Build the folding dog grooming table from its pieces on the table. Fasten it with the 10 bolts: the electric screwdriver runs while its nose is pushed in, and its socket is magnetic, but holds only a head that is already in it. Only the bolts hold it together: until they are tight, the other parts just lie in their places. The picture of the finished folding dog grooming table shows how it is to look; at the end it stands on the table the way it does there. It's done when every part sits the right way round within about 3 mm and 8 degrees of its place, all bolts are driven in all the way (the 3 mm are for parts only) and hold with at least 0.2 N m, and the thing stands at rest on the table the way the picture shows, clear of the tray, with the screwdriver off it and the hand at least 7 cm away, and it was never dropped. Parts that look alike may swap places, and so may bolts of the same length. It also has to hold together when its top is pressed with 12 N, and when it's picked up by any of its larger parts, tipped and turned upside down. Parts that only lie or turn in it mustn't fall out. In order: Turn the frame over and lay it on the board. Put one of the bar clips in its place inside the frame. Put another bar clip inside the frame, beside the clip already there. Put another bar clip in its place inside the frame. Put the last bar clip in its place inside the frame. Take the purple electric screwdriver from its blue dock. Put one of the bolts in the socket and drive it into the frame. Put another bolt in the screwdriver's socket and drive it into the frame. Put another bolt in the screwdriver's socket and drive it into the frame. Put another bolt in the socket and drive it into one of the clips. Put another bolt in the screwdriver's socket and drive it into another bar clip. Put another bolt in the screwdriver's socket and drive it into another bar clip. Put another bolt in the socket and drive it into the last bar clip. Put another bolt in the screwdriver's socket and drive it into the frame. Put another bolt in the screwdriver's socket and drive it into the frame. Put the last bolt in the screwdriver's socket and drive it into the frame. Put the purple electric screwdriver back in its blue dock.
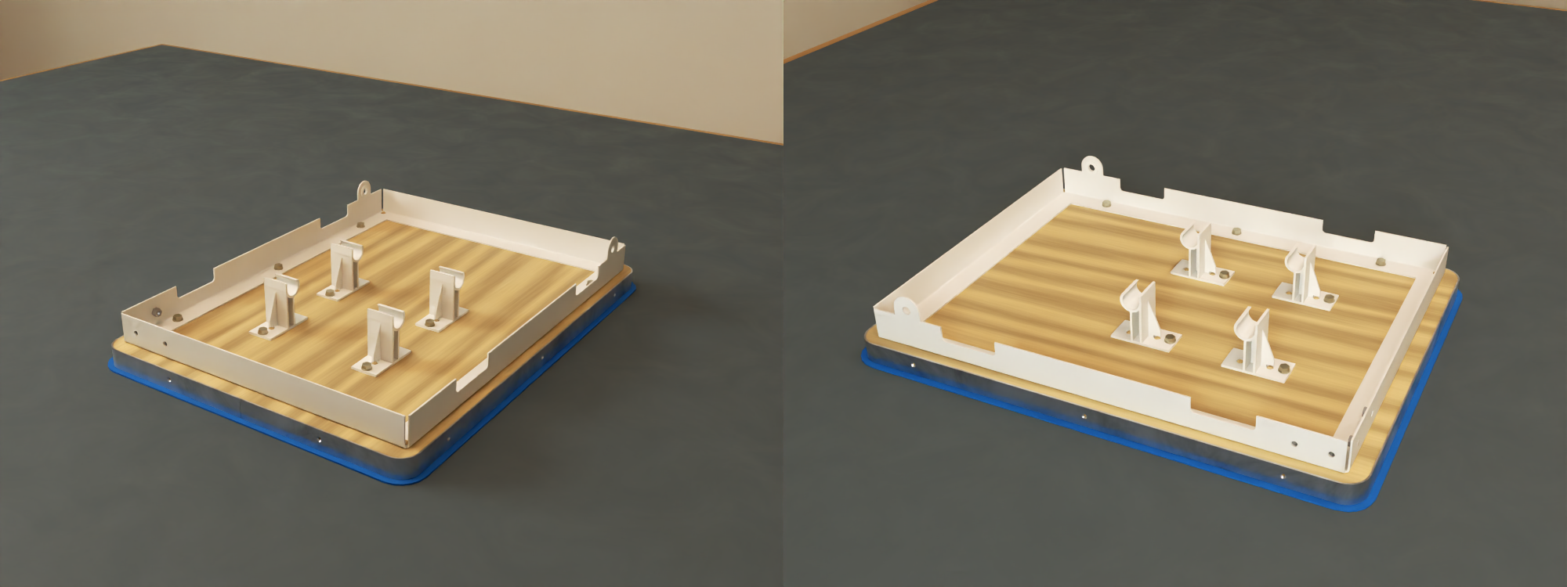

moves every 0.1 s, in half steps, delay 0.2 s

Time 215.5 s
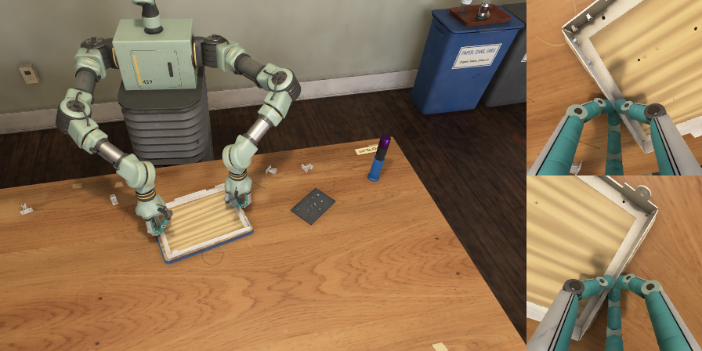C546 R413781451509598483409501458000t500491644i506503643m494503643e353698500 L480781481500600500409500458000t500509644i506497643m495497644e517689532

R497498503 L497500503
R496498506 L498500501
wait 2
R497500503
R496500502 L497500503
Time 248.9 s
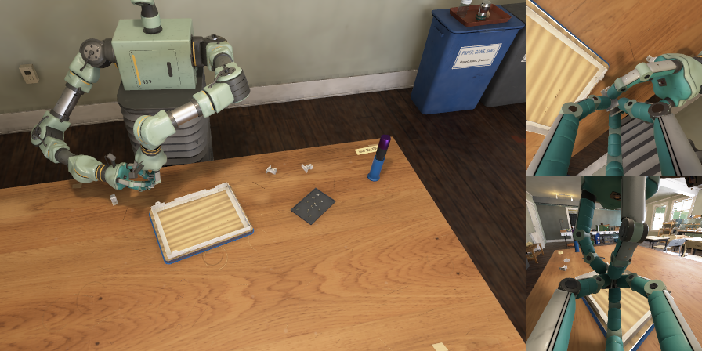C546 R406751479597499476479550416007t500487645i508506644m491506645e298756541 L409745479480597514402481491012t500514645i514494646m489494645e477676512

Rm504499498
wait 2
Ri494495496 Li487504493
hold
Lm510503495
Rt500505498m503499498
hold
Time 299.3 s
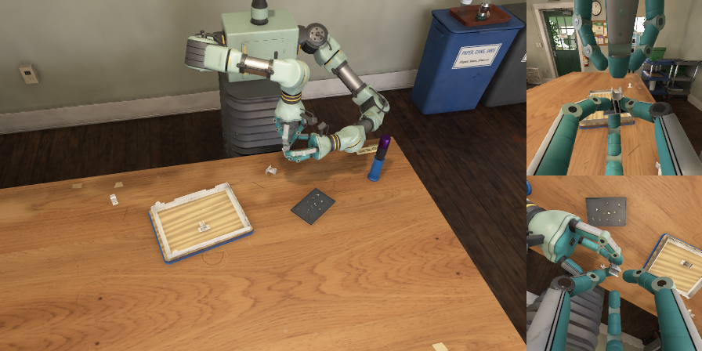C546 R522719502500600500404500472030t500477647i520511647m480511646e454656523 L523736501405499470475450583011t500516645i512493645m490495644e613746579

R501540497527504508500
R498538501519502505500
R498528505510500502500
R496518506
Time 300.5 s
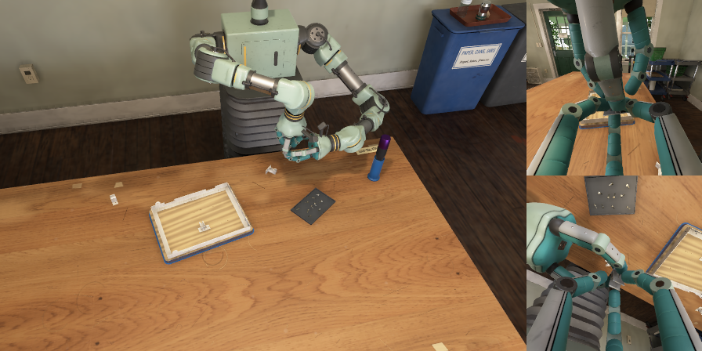C546 R522728501494598517404499473023t500481647i517510647m483510646e461664520 L523736501405499470475450583010t500516645i511493644m490495644e613746579

Rt500506497i492495496m507496496 Lm502501499
Rt500506497i492494496m507496496
Rt500507497i489493494m510494495 Lt501495498
Rt500507497i488493494m511494495 Lt501495498
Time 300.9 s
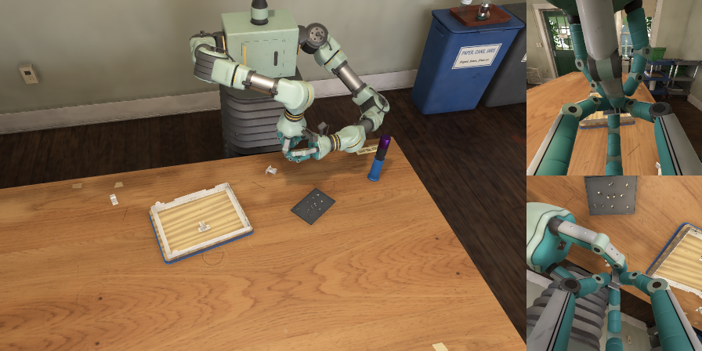C546 R522728501494598517404499473014t500486646i514508646m486508645e461664520 L523736501405499470475450583011t500516645i512493645m491494644e613746579

Lt501495498
Rt500506497i489495494m510496495 Lt501495498
Lt501495498
Lt501495498i496505497
Lt501495498
Rm511496494 Lt501495498
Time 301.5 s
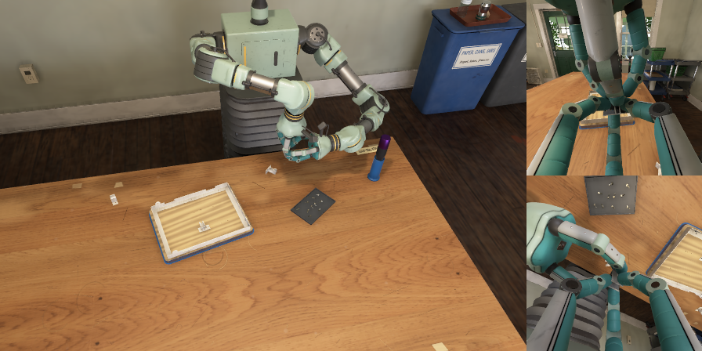C546 R522728501494598517404499473011t500488645i513507645m487506645e461664520 L523736501405499470475450583011t500515645i512493645m491494644e613746579

Lt501495498
Ri488495494 Lt501495498
Lt501495498
Lt501495498i496505498
Lt501495498
Lt501495498
Lt501495498
Lt501495498
Lt501495498
Rm511497494 Lt501495498
Lt501495498i495505497
Lt501495498
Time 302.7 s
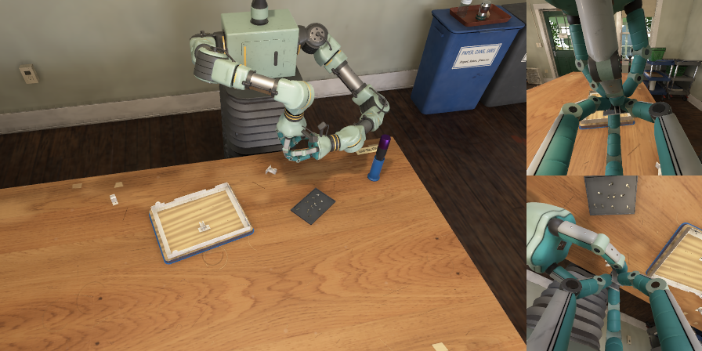C546 R522728501494598517404499473011t500488645i513507645m488506645e461664520 L523736501405499470475450583011t500515645i512493645m491494644e613746579

Rt500505497i488496493 Lt501495498
Lt501495498
Lt501495498
Lt501495498m501501499
Lt501495498
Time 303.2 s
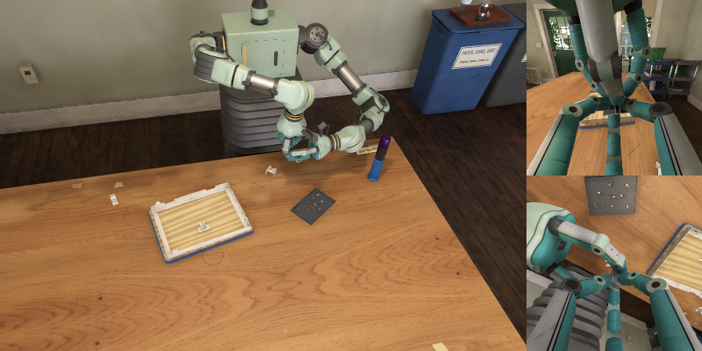C546 R522729501494598517404499473011t500488644i513507645m488507645e461664520 L523736501405499470475450583011t500516645i512493645m491494644e613746579

Lt501495498
Lt501495498
R496496502 L496498502t500497499i497503499m501501500
Lt500499500i500501500m501500500
Lt500501500i501499500m499499500
Lt500502500i502499500m498499500
Lm498499500
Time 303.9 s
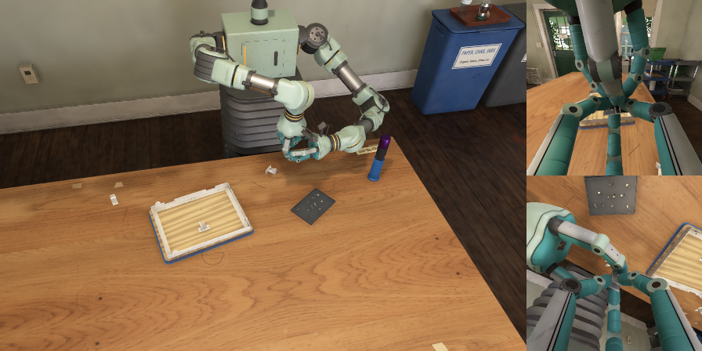C546 R522728501494598517404499473011t500488644i513507645m488507645e461664520 L523736501405499470475450583011t500516646i512493646m490495644e613746579

hold
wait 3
Ri487496494
L499496503
L502490504t500500499
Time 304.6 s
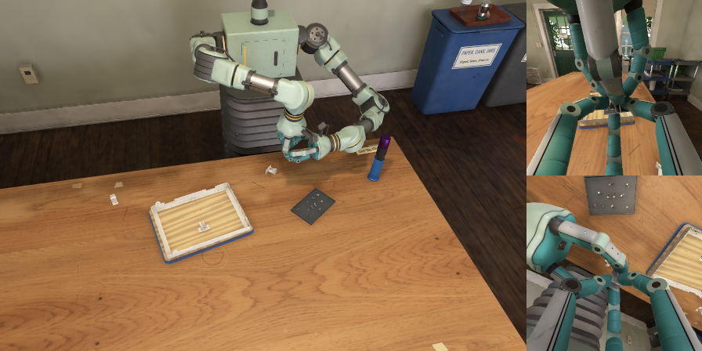C546 R522728501494598517404499473011t500488644i513507645m488507645e461664520 L522736501405499470475450583016t500518646i514492646m488493644e613746579

Rt500504498m512497494 L509482505
L519470509
R495498502 L530456513
R485500500i488496494 L541440515e536462508
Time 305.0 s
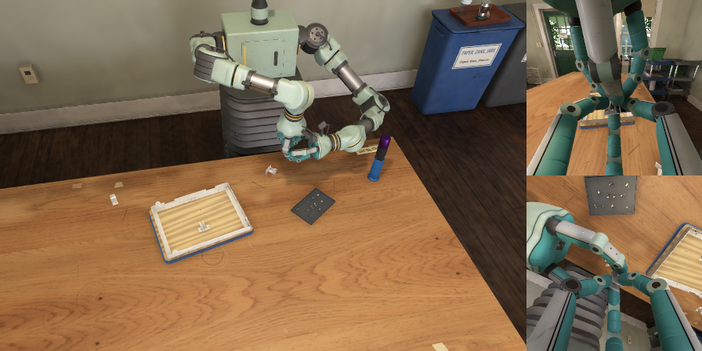C546 R522728501494598517404499473011t500489644i512508645m488507645e461664520 L523735501405499470475450583016t500518645i514492646m488493644e614746579

R471504493499506503500i487496494 L552432519500500496500m505503497
R454508485500522504500t500503499 L563430520503500488500t500499501i501500500
R447508479497544508500i487496493 L575436526508500474500t500500501i501500500m501500500
R448516477496566511500 L589444529513500459500i502501500
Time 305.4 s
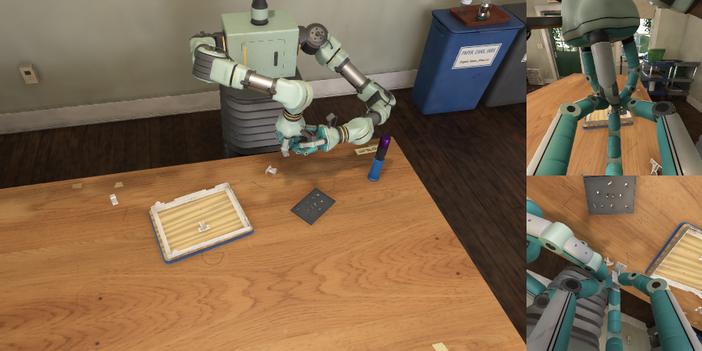C546 R520728501494598517403499474011t500489644i513508645m488507645e459664520 L530727503405500470474450583018t500518645i514491646m486492645e620740581

R454522479495582513500 L600458533518500442500t500501500m497498501
R457522477495592513500 L609470535522502427500i502499501m497498502
R459522476495596513500 L616480536527500416500t500502501m496498502
R461522476496596515500t500503499 L620486539529498411500
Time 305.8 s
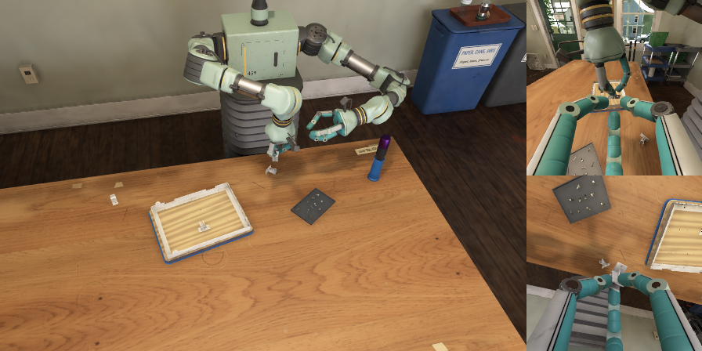C546 R512731497495598517401493508010t500489644i512508645m488507645e452666519 L545718508407522471464451579018t500518646i515491646m487492644e631721586

R459522476496596515500 L621490541530498408500
R461520476496596515500 L619490542531498406500i501499500
R459520476496596515500i487496493m513497494 L614490542531498406500
R461522476496596515500 L610494541529498407500
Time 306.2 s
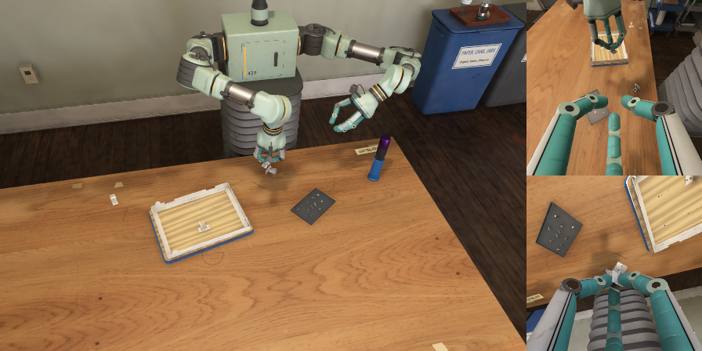C546 R506735492496598517422486561010t500489644i512508645m488507645e447669517 L566717515430568478441463572023t500520647i517490646m483490646e635699589

R462522477496594515500 L602504538527498412500
R462522477498596514500 L586520532522498427500
R462522477498596514500 L562532523518500446500
R460522478498596514500 L534538513510500469500
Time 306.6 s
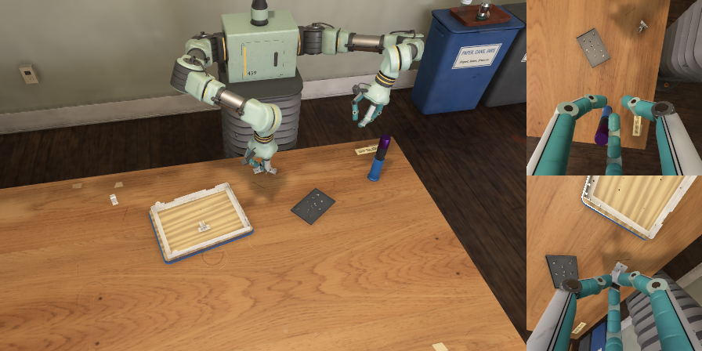C546 R499739487497599517469483594010t500489644i512508645m488507645e442671516 L588717522476597492426487566024t500520647i518490646m483490646e632681587

R460524478498596514500 L511530506
R460524478498596514500i486496493 L502516504
R459524476498596514500t500502499 L497506503
R460522478498596514500
